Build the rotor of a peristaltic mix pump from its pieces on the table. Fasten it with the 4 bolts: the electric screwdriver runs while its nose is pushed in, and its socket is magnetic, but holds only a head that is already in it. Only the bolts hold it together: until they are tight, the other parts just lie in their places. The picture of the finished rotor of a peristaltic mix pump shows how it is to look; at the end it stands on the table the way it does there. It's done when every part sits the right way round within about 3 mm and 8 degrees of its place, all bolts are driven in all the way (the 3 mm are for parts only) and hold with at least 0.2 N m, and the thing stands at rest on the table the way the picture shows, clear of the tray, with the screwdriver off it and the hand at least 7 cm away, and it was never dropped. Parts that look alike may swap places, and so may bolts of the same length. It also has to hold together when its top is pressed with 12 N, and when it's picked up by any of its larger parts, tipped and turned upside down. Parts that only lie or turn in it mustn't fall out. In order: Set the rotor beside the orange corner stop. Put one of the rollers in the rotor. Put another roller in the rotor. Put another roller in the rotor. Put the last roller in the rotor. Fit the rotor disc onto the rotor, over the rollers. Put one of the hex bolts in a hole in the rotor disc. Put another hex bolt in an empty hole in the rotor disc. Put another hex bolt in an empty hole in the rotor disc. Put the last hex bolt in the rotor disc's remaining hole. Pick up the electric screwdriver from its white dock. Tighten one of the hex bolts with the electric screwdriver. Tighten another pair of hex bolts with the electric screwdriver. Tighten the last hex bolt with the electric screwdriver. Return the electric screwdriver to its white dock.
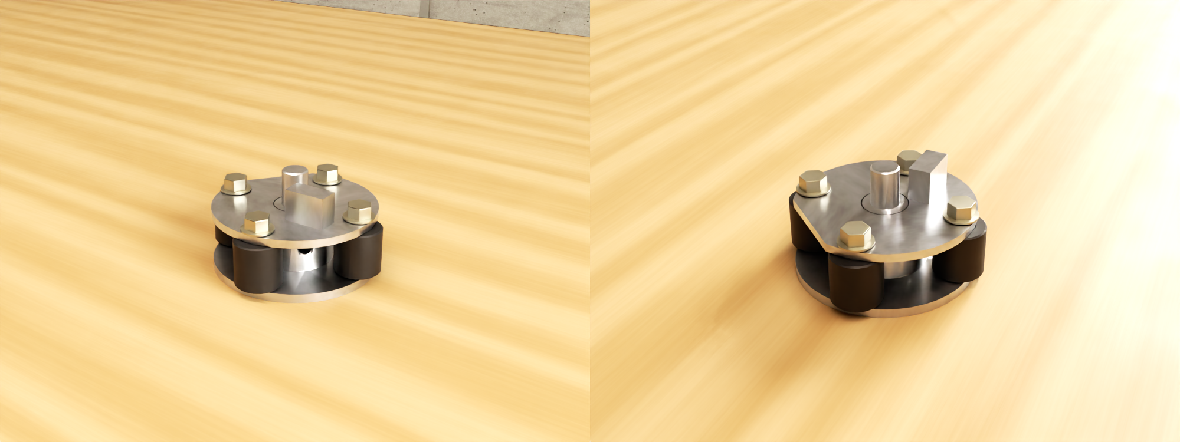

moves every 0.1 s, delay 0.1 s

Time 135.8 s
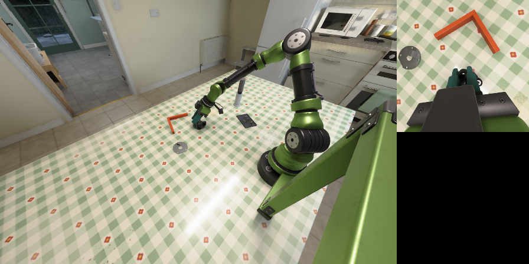C546 R490625390448585496494500600020e578527375

R498501500
hold
R498501500500500497500
R498502500500500492500
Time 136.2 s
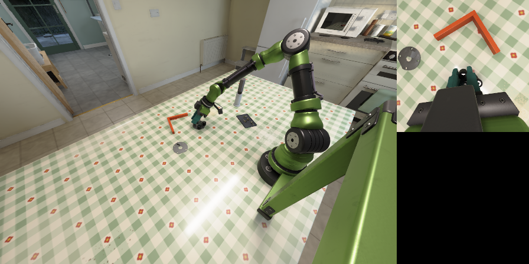C546 R489626390450586496494500600020e577527374

R498502500501500488500
R498502500501500486500
R499503500501500485500
R499503500501500485500
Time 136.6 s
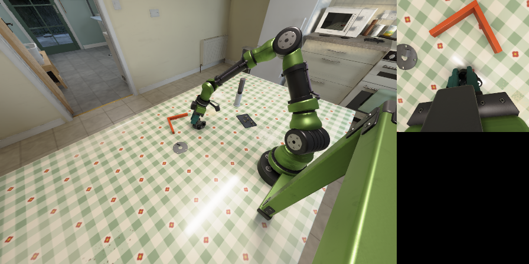C546 R489627390468595498494500600020e566525370

R499503500501500488500
R500504500
R500506500
R500506500
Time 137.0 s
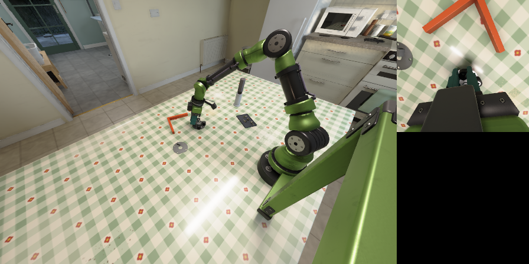C546 R489628390478598499494500600020e560527368

R500506500
R500505500
R500504501
hold
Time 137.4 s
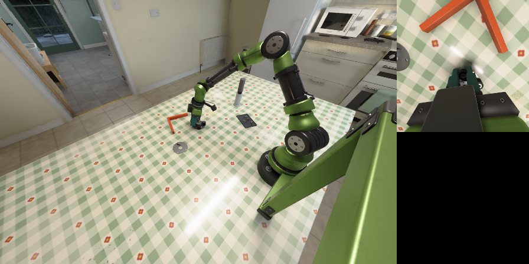C546 R489631390478598499493500600020e559528369

R500501500
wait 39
R500500500500500500515
R500500500500500500512
hold
hold
hold
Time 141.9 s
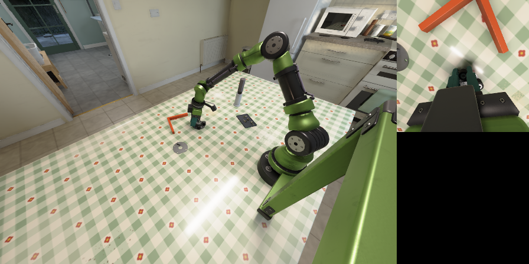C546 R489631390478598499494500600022e559528369

hold
hold
R499495500
R499488500
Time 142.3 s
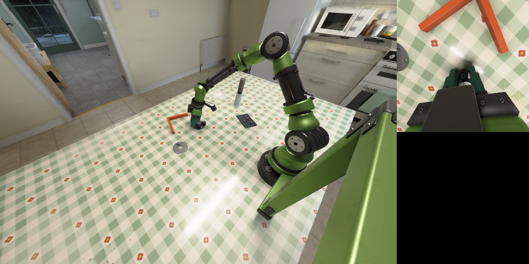C546 R488630390478598499494500600032e559527369

R500480499
R501476499
R500479497500501499500
R497487495499502499494
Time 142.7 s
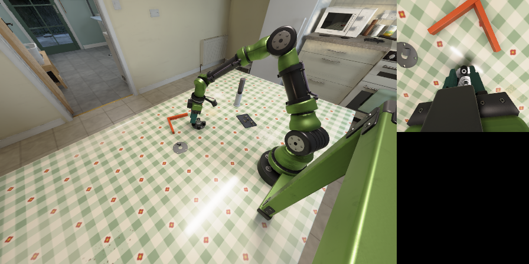C546 R489621389479598499494500600032e562523365

R493492488499505498500
R488493479498509496500
R484494470498512494504
R482496465498514493500
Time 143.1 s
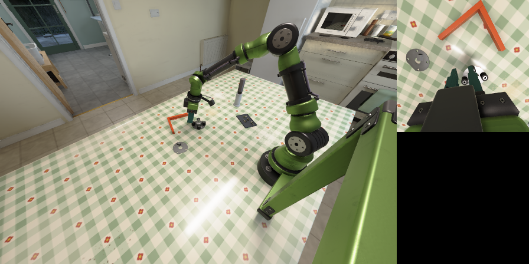C546 R484618380484599499507502600026e557521360

R481498462498516493500
R482499460499516493500
R482501462499515494500
R483504467499514494500
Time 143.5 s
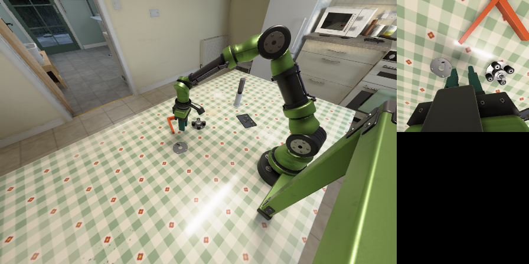C546 R476617363494600500530502595026e546522351

R486504474500511495500
R489503481500508497500
R493505488500505499500
R496510493500503499500
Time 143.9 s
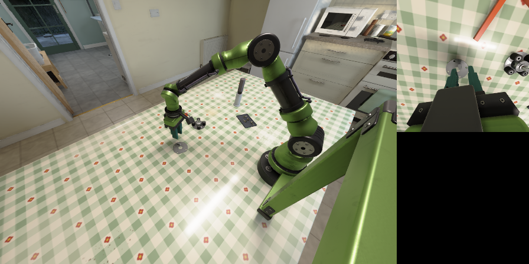C546 R472619354499600500542500591026e540525347

R499511497
R500510498
R500507499
hold
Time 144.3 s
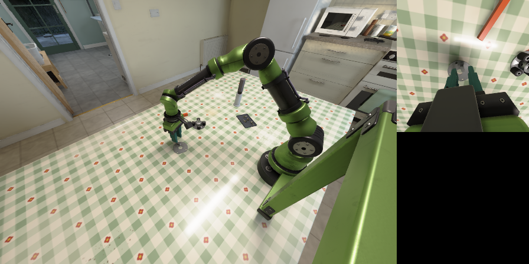C546 R471624353500600500543500590026e538526347

hold
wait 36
R500502500
R501508500
R501514499
